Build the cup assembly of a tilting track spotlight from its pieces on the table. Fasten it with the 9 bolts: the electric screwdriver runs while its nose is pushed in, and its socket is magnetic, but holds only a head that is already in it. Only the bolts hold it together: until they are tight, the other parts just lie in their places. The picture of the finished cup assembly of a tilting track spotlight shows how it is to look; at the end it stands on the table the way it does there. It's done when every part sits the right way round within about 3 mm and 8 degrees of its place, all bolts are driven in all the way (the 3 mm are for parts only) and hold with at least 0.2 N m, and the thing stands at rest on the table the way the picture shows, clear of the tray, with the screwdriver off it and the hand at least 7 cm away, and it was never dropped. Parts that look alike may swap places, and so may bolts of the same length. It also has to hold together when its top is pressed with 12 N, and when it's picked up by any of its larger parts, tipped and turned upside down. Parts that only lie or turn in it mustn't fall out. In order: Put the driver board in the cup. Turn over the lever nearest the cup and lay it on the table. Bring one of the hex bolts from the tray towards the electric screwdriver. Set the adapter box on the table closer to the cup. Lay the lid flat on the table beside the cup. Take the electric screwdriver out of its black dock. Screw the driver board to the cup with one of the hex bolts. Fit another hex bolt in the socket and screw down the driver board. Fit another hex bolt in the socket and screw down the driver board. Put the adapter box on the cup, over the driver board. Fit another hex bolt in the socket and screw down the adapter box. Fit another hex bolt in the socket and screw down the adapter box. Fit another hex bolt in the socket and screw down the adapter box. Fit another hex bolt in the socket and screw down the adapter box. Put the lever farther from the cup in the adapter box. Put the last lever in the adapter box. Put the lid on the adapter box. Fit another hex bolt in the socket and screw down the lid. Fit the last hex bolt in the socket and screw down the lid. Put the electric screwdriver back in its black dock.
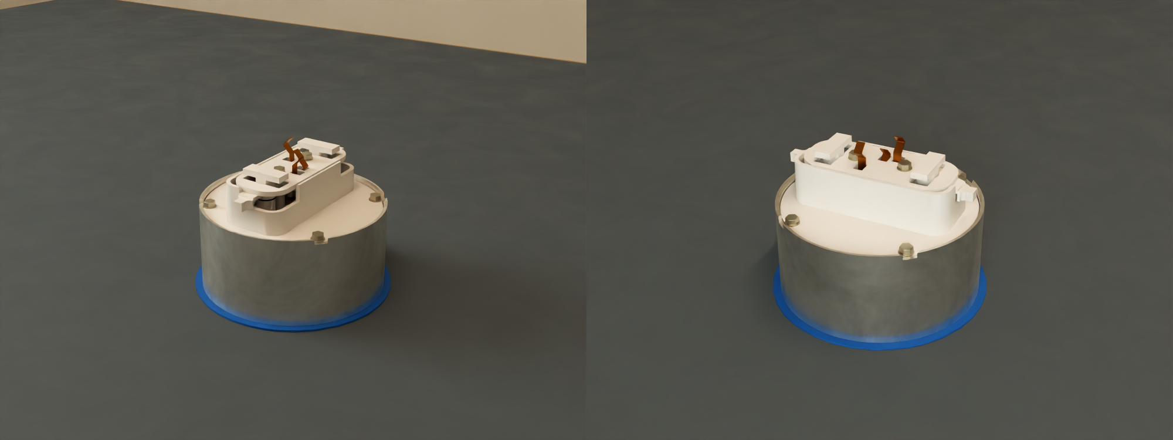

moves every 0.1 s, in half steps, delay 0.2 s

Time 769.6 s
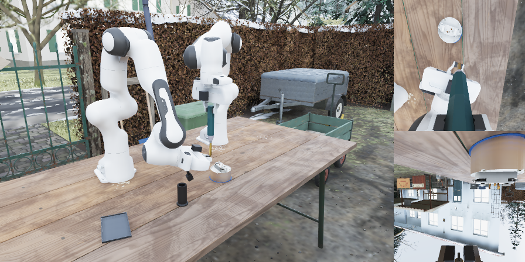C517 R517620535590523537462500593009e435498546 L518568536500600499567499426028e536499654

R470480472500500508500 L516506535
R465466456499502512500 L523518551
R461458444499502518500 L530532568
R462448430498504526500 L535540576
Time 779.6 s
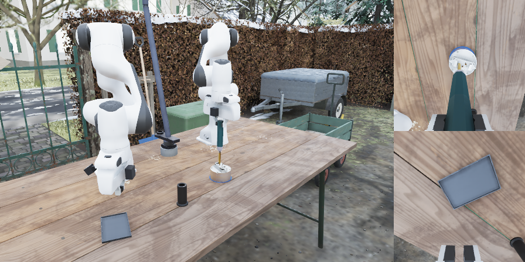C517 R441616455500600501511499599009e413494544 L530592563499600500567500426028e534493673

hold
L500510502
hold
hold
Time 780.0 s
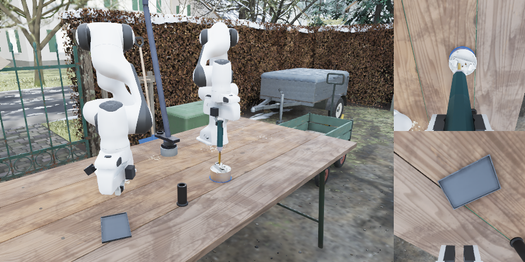C517 R441616455500600501511499599009e413494544 L530592563500600500567500426028e534493673

hold
hold
hold
hold
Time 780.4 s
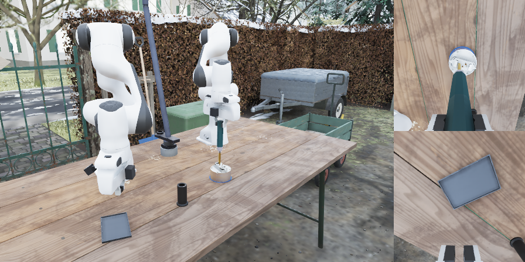C517 R441616455500600501511499599009e413494544 L530592563500600499567500426028e534493673

hold
hold
hold
L500510502
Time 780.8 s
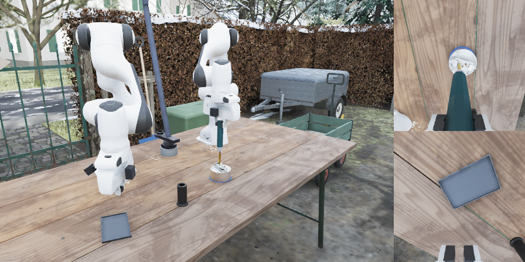C517 R441616455500600501511499599009e413494544 L530592563500600499567500426028e534493673

L500510500
hold
L500508502
hold
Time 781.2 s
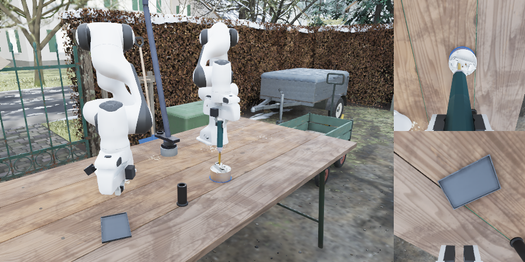C517 R441616455500600501511499599009e413494544 L530592563500600500567500426028e534493673

hold
hold
hold
hold
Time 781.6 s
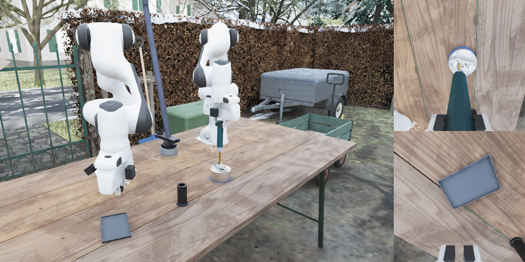C517 R441616455500600501511499599009e413494544 L530592563500600499567500426028e534493673

hold
hold
hold
hold
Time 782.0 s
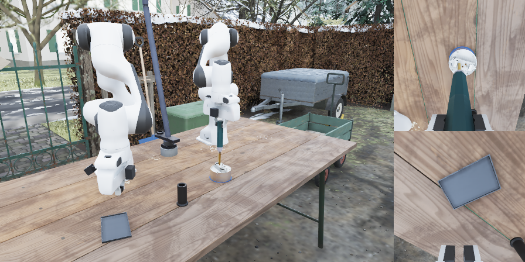C517 R441616455500600501511499599009e413494544 L530593563500600499567500426028e534493673

L502504502
L502502502
L502502502
L500502502
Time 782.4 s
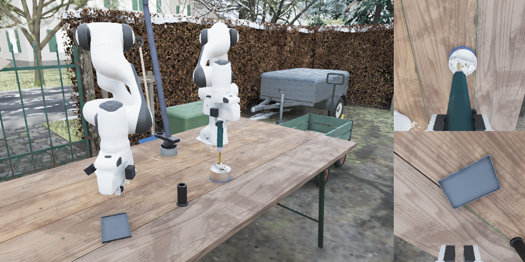C517 R441616455500600501511499599009e413494544 L530592563499600499567500426028e534493673

hold
hold
L500504502
L500508502
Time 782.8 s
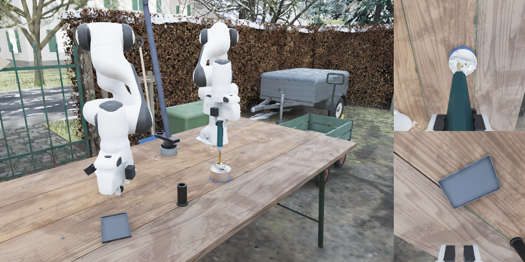C517 R441616455500600501511499599009e413494544 L530592564499600499567500426028e534493673

L500508500
L500508498
L500508500
L500508500
hold
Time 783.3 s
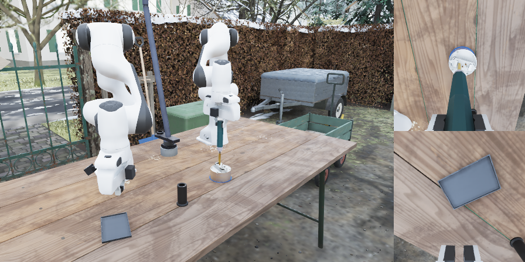C517 R441616455500600501511499599009e413494544 L530593563500600500567500426028e534493673

hold
hold
hold
hold
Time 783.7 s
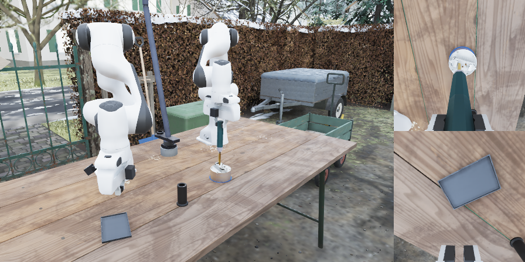C517 R441616455500600501511499599009e413494544 L530593563500600500567500426028e534493673

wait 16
L500506502498496500500
L502504502498494500500
L502500500
L502496500498498500500
L502492500
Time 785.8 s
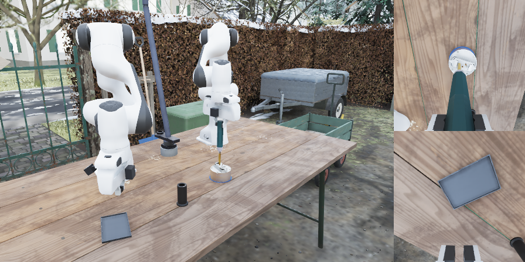C517 R441616455500600501511499599009e413494544 L530592563499600499569500428028e534493673

L502488500
L502484498
L500486498
hold
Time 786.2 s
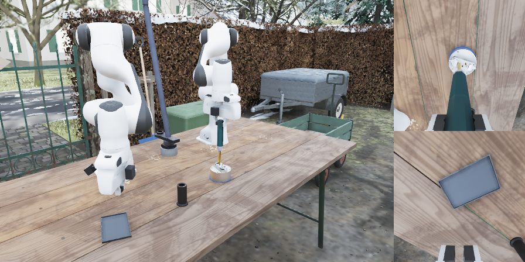C517 R441616455500600501511499599009e413494544 L530590563500600498570499428028e534493674

hold
L500498500
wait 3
L500498500502500500500
hold
hold
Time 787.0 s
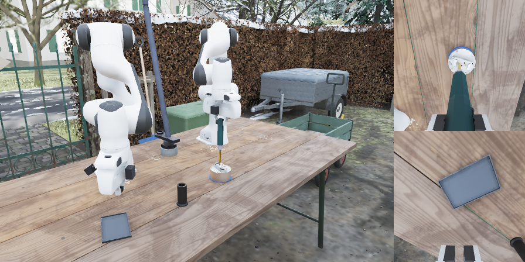C517 R441616455500600501511499599009e413494544 L530590563500600499570499428028e533493674

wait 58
R494500496 L500490500
R489502489 L498478500
R477502481 L495464492498498500500
R468502472 L487454479500496500500
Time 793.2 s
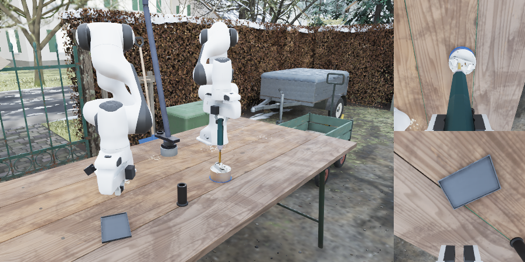C517 R440616454500600501511499599009e413494543 L530589563500600499570500428028e533493675

R456502465 L476446464500492500500
R448502461 L465442452500488500500
R446502461 L454444439500486500500
R452502461 L446450427500486500500
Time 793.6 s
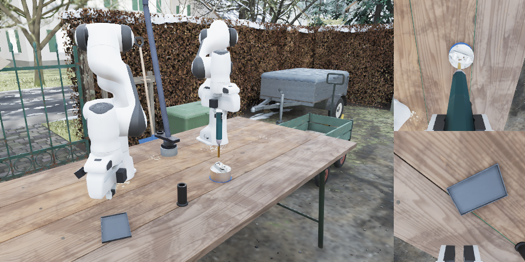C517 R432617448500600501511499599009e413495539 L526579558500600499573500432028e533493672

R460502467 L443460418500484500500
R468500474 L443470418500484500500
R481500485 L445482418498482500500
L447488419498482502500
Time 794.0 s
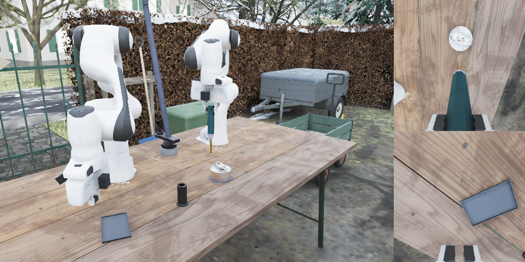C517 R422617440500600501511499599009e413497534 L515569542500600500581500441028e535498657

L445498418498482502500
L445510416498482500500
L443522418500482500500
L445526422500484500500
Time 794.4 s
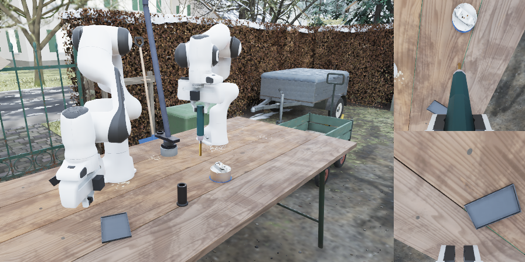C517 R421617439500600501511499599009e413497534 L503567524500600499588500453028e533510638

L448532431498486500500
L452538441498486500500
L463542456498490500500
L478542471498494500500
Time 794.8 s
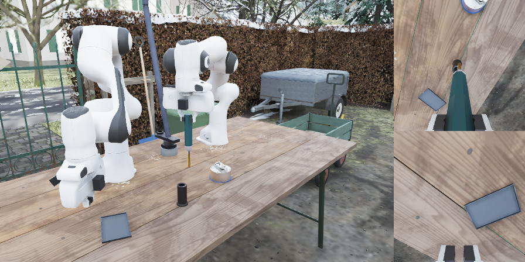C517 R421617439500600501511499599009e413497534 L492574508500600500593500464028e525529622

L489532483
L496526494
L498512500
L500502500
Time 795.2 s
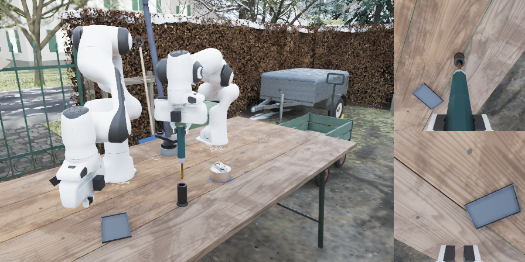C517 R421617439500600501511499599009e413497534 L488582503500600499595499468028e522537618

L500496500
hold
hold
hold
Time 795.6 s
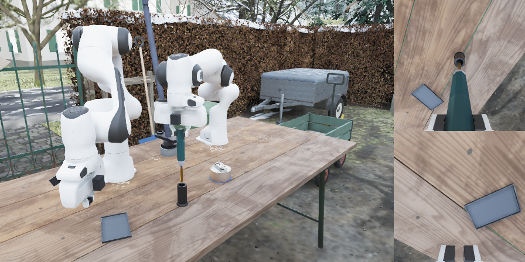C517 R421617439500600501511499599009e413497534 L488584503500600499595499468028e523536618

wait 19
L500504500
L500510500
L502526500
L502542500
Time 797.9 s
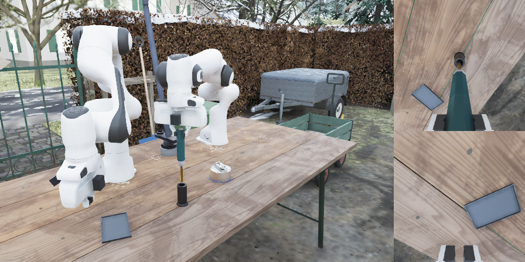C517 R421617439500600501511499599009e413497534 L488584503500600499595499468028e523536618

L502560500
L500566500
L502560500
L502546500
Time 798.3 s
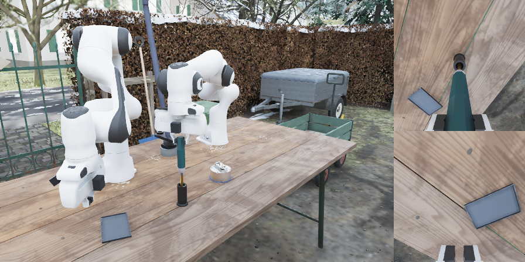C517 R421617439500600501511499599009e413497534 L488595503500600499595499468028e524537618

L502530500
L500520500
L498514500
L498510502
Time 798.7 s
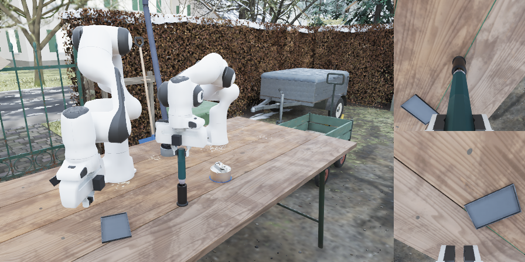C517 R421617439500600501511499599009e413497534 L488604503500600499595499468028e525538617

L498506500
L500504498
hold
L502500500
